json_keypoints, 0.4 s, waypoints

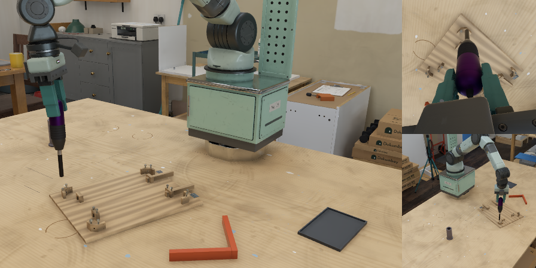R 535 -175 227, -7 9 -99, -84 -54 1, 34. Camera 1094 614 485, -78 -53 -33, -57 82 2
{"arm": {"points": [542.9, -185.2, 346.2, 558.0, -160.1, 226.7, 512.1, -189.4, 227.1]}}

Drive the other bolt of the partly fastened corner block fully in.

{"arm": {"points": [542.9, -185.4, 347.2, 543.4, -169.5, 227.8, 526.6, -180.3, 228.0]}}
